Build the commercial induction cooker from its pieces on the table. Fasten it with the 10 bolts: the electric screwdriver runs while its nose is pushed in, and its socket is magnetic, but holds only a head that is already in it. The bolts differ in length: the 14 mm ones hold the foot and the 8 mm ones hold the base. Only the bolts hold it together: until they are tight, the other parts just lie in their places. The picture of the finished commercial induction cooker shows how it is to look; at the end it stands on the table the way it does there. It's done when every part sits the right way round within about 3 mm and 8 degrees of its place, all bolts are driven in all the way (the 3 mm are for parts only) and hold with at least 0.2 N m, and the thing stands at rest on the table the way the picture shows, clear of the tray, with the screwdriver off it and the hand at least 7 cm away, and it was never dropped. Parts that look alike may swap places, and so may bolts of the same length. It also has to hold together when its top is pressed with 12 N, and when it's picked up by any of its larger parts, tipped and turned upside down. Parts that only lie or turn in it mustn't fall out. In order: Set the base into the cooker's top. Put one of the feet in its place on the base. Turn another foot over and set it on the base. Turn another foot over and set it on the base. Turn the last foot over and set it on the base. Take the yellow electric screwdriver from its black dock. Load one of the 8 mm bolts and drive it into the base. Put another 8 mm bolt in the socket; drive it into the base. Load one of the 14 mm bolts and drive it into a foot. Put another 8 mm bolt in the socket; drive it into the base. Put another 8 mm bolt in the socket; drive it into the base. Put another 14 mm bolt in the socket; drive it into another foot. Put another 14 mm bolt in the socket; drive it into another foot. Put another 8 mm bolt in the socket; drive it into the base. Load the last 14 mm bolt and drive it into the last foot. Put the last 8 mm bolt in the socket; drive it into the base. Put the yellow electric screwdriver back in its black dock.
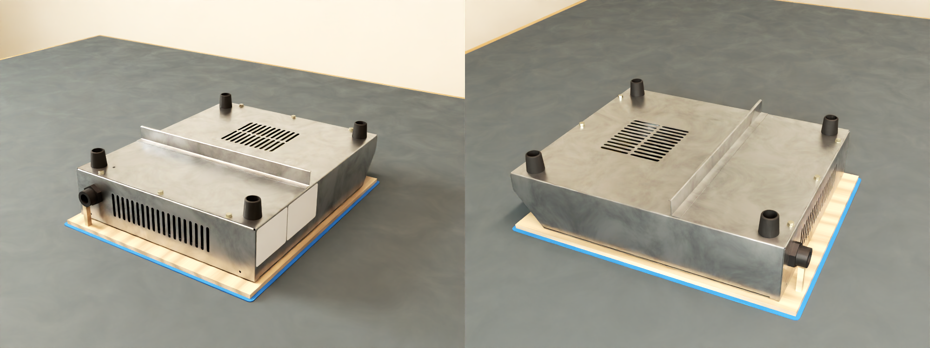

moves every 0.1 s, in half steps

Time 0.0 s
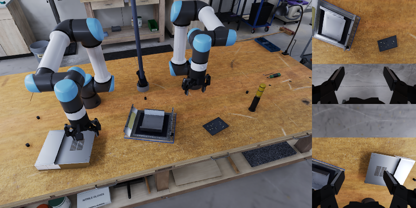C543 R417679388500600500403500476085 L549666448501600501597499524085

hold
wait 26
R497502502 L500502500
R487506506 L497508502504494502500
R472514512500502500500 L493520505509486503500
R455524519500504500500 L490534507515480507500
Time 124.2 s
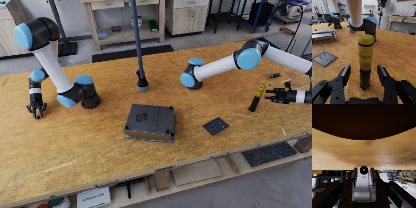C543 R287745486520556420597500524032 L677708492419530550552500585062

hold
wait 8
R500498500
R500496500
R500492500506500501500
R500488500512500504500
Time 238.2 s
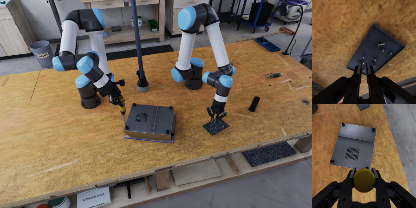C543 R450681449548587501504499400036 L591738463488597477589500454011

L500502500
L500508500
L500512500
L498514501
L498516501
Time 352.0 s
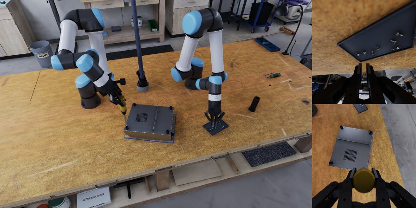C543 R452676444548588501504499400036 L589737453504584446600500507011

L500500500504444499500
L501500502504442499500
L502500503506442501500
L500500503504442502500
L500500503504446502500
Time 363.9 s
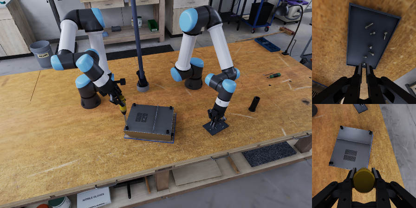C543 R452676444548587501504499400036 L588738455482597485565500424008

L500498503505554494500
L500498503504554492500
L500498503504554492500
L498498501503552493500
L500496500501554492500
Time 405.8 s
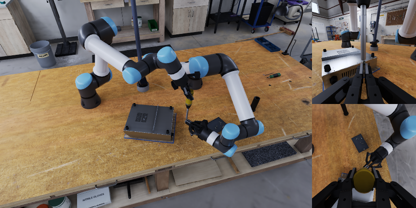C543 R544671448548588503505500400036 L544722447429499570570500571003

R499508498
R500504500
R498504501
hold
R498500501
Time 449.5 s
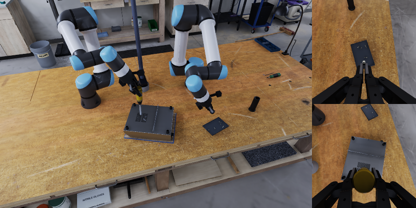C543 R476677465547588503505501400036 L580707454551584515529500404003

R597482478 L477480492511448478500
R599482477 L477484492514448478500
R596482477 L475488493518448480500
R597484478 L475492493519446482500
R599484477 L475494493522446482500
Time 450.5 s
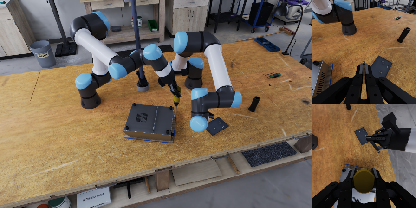C543 R530669452547588503505501400036 L566703449527552581595499469003

R587488478 L473518492529444497500
R567494485 L474520491529444499500
R546500490 L473522489528444502500
R527502493 L472526488528444505500
R510500498 L472528488526446506500
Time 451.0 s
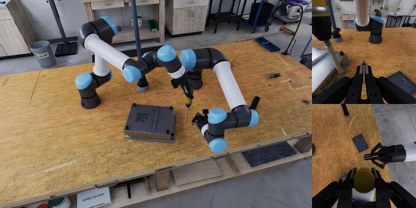C543 R544669449548588503505500400036 L558708447484529594599500517003

R502500499 L472534488526446509500
L474538487524444510500
R499498498 L474542487524444513500
L474546487520446515500
L473542492516454513500
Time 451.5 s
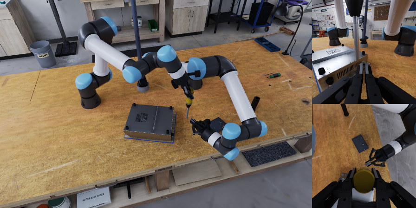C543 R544669449548588503505500400036 L550719445441506580580500560003

L474532501511464509500
L476520507506476505500
L481508511502486503500
L484502511
L490500507
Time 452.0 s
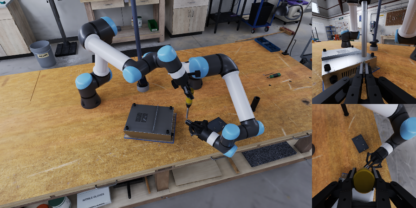C543 R544669449548588503505500400036 L544722447429499570570499571003

hold
hold
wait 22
R499500498
R499502498
R498508497
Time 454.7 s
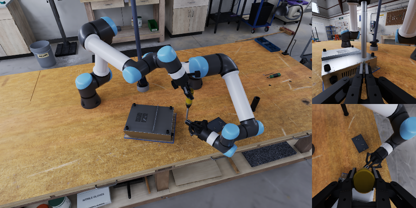C543 R544670449548588503505500400036 L544722447429499570570500571003

R498510497 L500498500
R498510497
R499506498
R500504500
R500504500
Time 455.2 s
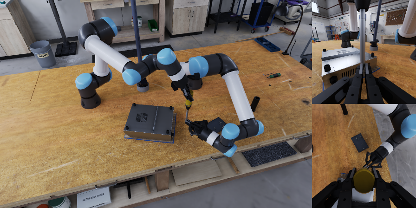C543 R544672448548588503505500400036 L544722447429499570570499571004

R498504501
hold
R498502501
hold
R498502501
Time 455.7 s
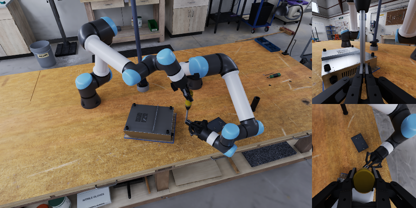C543 R543673448548588502505500400036 L544722447429500570570500571002

L500498500500500500506
hold
hold
L500498500501500502490
hold
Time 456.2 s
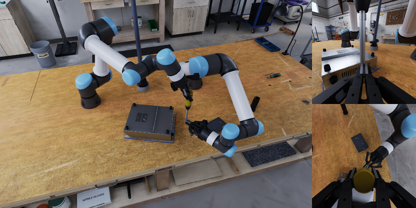C543 R543673448548588502505500400036 L544722447429500570570500571001

L500500500
hold
hold
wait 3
R501502502
R502500503
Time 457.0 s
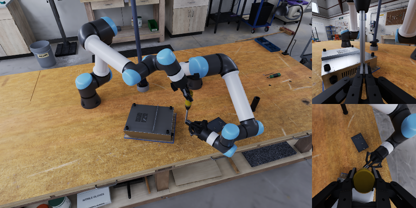C543 R543673449548588502505500400036 L544723447429499570570500571001

R502500506
R501502504
R501504502
R500508500
R500510500
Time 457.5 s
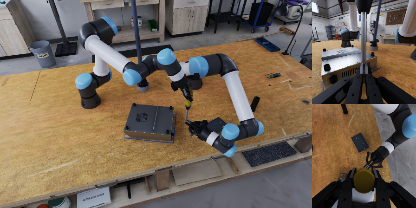C543 R544673449548588502505500400036 L544723447429500570570500571001

R500508500
R502508499
hold
R502506499
R502500499
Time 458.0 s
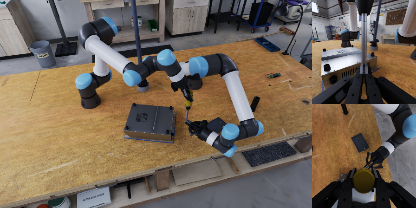C543 R544674449548588502505500400036 L544723447429500571571500571001

R500496500
hold
hold
hold
hold
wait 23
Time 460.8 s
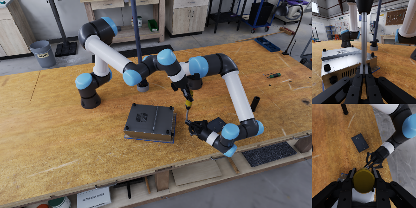C543 R544673449548588503505500400036 L544723447429499570570500571001

hold
hold
L500500500500500500514
L500500500500500500503
R499498498
R500494500 L502500499
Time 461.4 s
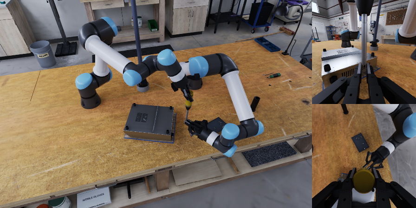C543 R544674449548588503505501400036 L544722447429499570570500571010

R500492500 L503500498
R497486502 L510502493500498500500
R491480504 L515506490499496498500
R475478510 L520508486495490493500
R458482520 L524508488492480489500
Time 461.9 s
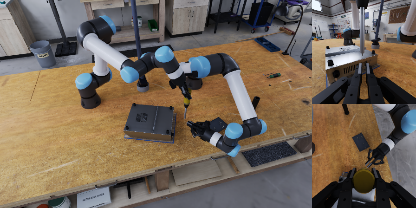C543 R540670451548588502505500400036 L548724445425503566566499575008

R437488532 L525508494489468484500
R420496539 L527508501487460478500
R412502542 L527506503486456473500
R409504541 L525508504485454471500
R408504542 L525508504487452470500
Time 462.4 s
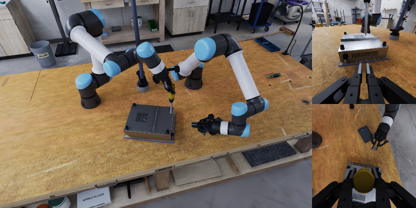C543 R518670462549587502505500400036 L554727445409527532533498594008

R409506541 L526506506491452470500
R408506542 L529506507494452467500
R408506542 L529508507498452465500
R408506542 L529508507500452466500
R409508541 L528508505502452467500
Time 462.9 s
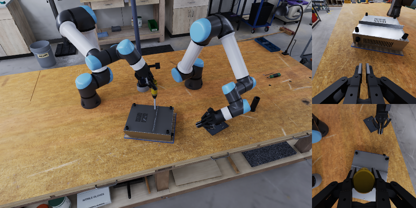C543 R493672474549587502505500400036 L562729446416553492489497599008

R408506542 L529508507504452468500
R407506545 L529508507507452468500
R409506544 L527508508510452469500
R409506541 L527508508513452469500
R411508540 L530508508514452471500
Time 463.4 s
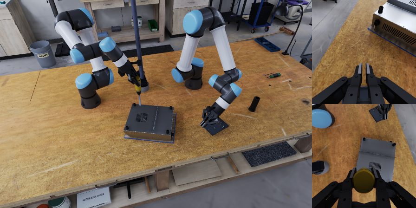C543 R469674486549587502505500400036 L570731448443575467447498585008

R419510537 L530508508518452473500
R436516530 L531508510520452476500
R456522521 L531508510523452477500
R475522510 L531508510524452478500
R488518504 L531508510525452480500
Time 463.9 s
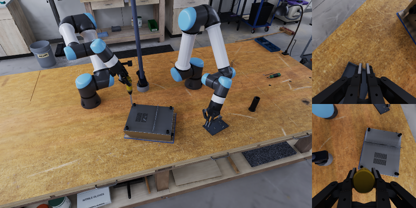C543 R456680492548588502505500400036 L579733451476591465415498553008

R497510500 L530508511527454483500
R500504500 L530506511530452487500
L530508511531454488500
L527508511530454491500
L527508511530454494500
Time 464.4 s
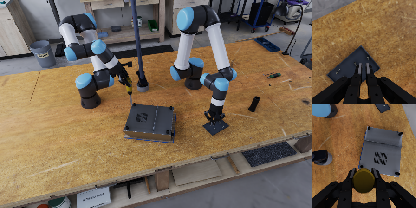C543 R456681492548588503505500400036 L587735454497599486401499511008

L527508511529456497500
L524510510528460498500
L519514509523468501500
L512514506516478501500
L508514504509488499500
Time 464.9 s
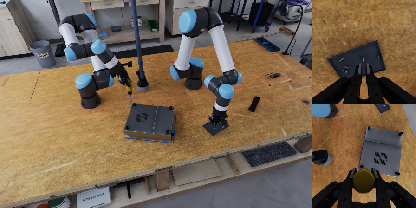C543 R456681492548588503505500400036 L592739456499600505402500481008

L503508500
L500504500500498500500
hold
hold
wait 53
R500502500 L500502500
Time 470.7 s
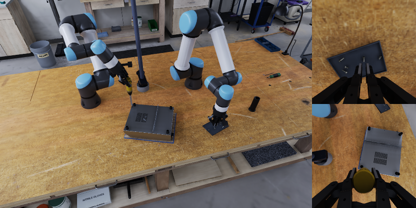C543 R456681492548588503505500400036 L592739456500600505402501480008

R500506500 L500504500
R501510502 L500508500
R501510502 L500512500
R498510501 L500514500
R498508501 L501514502
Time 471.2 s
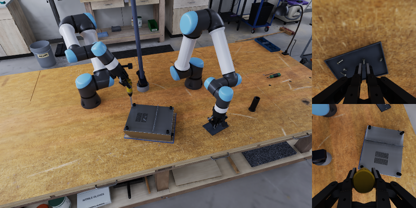C543 R456684492548588503505500400036 L592742456499600506402501480008

R500506500 L501512502
R500504500 L500510500
R500502500 L500508500
R498502501 L500508500
L500506500
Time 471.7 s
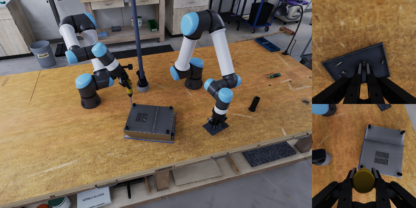C543 R456685493548588502505500400036 L592745456499600506402501480008

L498504501
L500502500
L499502498
hold
L500502500
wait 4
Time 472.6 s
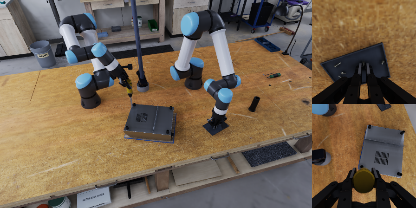C543 R456685493548588502505500400036 L592745456499600505402501480008

R501502502
R501504502
hold
R500504500
hold
R500506500
hold
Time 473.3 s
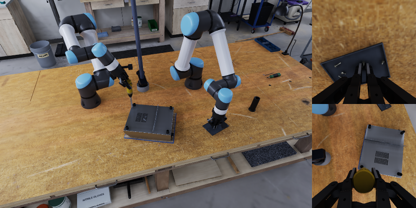C543 R456686493548588502505500400036 L592745456499600505402500480008

hold
hold
hold
R498506501
hold
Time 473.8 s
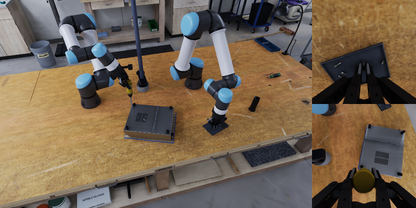C543 R456686493548588502505500400036 L592745456499600505402500480008

hold
hold
R501506502
hold
hold
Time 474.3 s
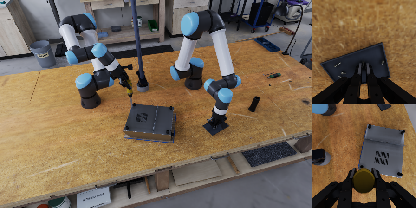C543 R456686493548588502505500400036 L592745456499600505402500480008

hold
hold
hold
hold
hold
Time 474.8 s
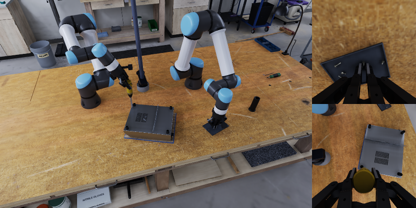C543 R456686493548588502505500400036 L592745456499600505402500480008

hold
R500506500
hold
hold
hold
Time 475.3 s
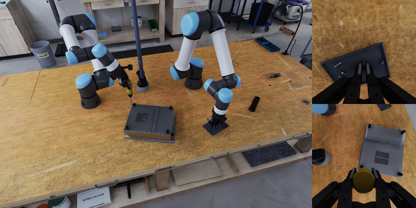C543 R456686493548588502505500400036 L592745456499600505402500480008

hold
hold
R500506500
hold
hold
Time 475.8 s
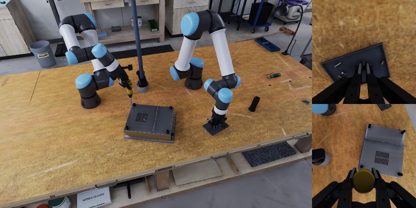C543 R456686493548588502505500400036 L592745456499600505402500480008

hold
hold
R501506502
hold
hold
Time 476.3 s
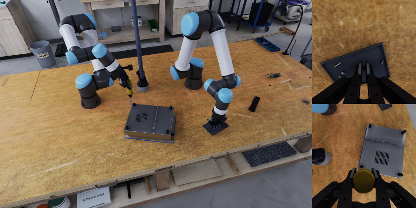C543 R456687493548588502505500400036 L592745456499600505402500480008

hold
hold
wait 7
L500502500502500499495
R500504500
R500500500 L500502500500500500492
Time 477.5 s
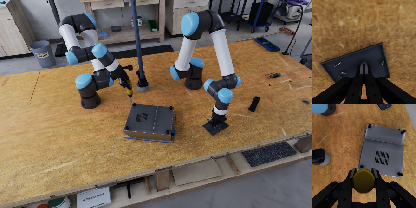C543 R456687493548588502505500400036 L592745456500600506402501480001

R500490500
R498482501
R498472501
R500470500 L500502500501500502508
R502480499 L500500500
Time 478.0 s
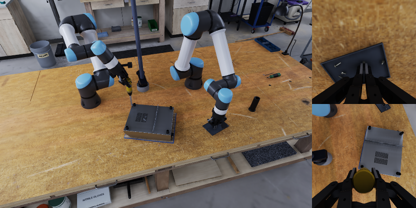C543 R456682493548588502504500400036 L592745456499600506402500480002

R502490499 L500498500
hold
hold
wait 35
L500498500
R502498499
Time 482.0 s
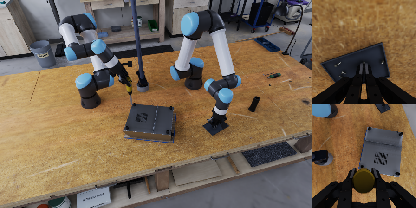C543 R456681493548588503505500400036 L592745456499600506402500480003

R509496496 L500494500499502498500
R527492486 L499484498
R546490478 L496472498494508499500
R568488467 L489454495490518500500
R585486460 L483440493483528500500
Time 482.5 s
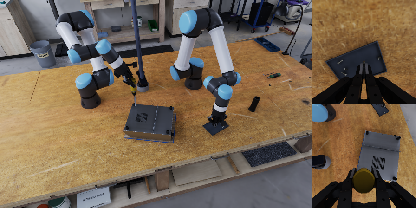C543 R465679488547588503505501400036 L591739456500600501401500487003

R594484456 L478430489476538500500
R596484455 L476428487472544502500
R594482454 L474428487471546503500
R594482454 L471436486470546506500
R596482455 L471442486471548511500
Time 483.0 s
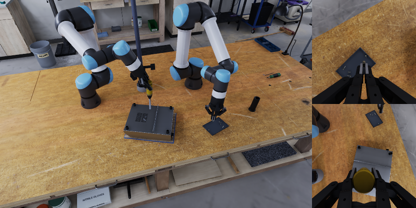C543 R491675475547588503505501400036 L584720452494597477404500527003

R594484456 L471450486472548512500
R593482455 L472456488473548517500
R592480453 L470462489474548518500
R592482453 L470466489476548522500
R594482454 L470470489477548523500
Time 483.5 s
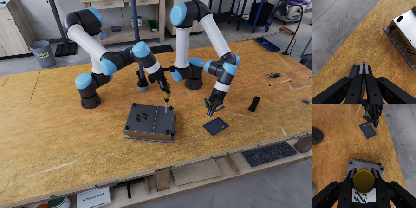C543 R517671463547588503505501400036 L576708449466587463425499567003

R594482454 L469476490478548525500
R592480453 L470480492482548527500
R584486456 L472486491486548529500
R571492462 L472492491487548531500
R549498476 L470498492490548531500
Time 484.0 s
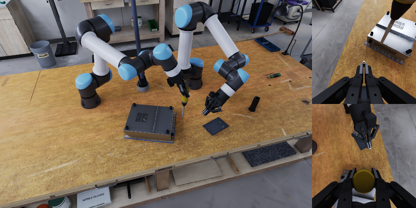C543 R540668451547588503505501400036 L567703447432568473462499593003

R528500488 L471502493493548532500
R513500494 L471506493496550532500
L471512493498548533500
R499498498 L471520493501550533500
L472524495504550534500
